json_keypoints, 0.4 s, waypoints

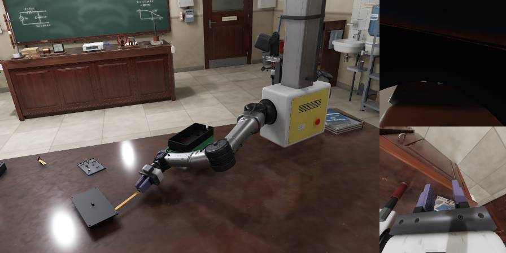R 451 -330 202, 0 0 -100, 50 -86 0, 39. L 79 836 43, -38 87 -31, -91 -41 0, 15. Base. Camera -939 1135 779, 80 -44 -41, -50 -86 -6
{"right": {"points": [451.5, -330.3, 322.3, 436.2, -304.6, 202.4, 466.0, -355.8, 202.2]}, "left": {"points": [125.2, 731.8, 79.7, 62.9, 829.0, 42.5, 95.2, 843.3, 42.6]}, "base": [0.0, 0.0, 0.000]}

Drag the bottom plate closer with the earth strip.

{"right": {"points": [451.6, -330.3, 322.7, 436.2, -304.6, 202.7, 466.1, -355.8, 202.6]}, "left": {"points": [71.7, 693.0, 79.4, 13.1, 791.4, 42.2, 31.3, 800.1, 42.1]}}
